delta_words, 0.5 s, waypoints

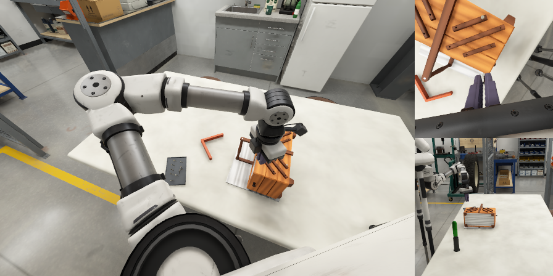R 180 442 289, 12 99 4, 30 0 -96, 6. Base. Head -16 49. Camera 666, 0 76 65, 100 0 0

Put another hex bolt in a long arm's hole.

R right 82 down 9 near 23 tipnear 3 ccw 5 tipleft 7 close 2 B500500500 E500500
